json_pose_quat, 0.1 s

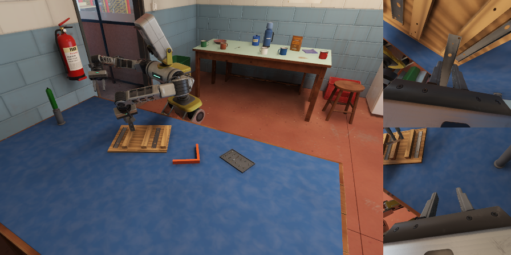R 428 -221 157, 33 56 -76, 86 -50 0, 45. L 432 168 95, -28 -43 -86, 93 -35 -13, 24. Base. Camera 873 1196 734, -56 -62 -55, -74 67 -1
{"right": {"position": [0.428, -0.221, 0.157], "rotation": [0.173, -0.813, -0.467, -0.301], "gripper": 0.045}, "left": {"position": [0.432, 0.168, 0.095], "rotation": [0.095, 0.784, 0.562, -0.247], "gripper": 0.024}, "base": [0.000, 0.000, 0.000]}

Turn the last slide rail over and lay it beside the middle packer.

{"right": {"position": [0.427, -0.221, 0.157], "rotation": [0.174, -0.813, -0.467, -0.301]}, "left": {"position": [0.439, 0.210, 0.083], "rotation": [0.053, 0.855, 0.497, -0.139], "gripper": 0.000}}
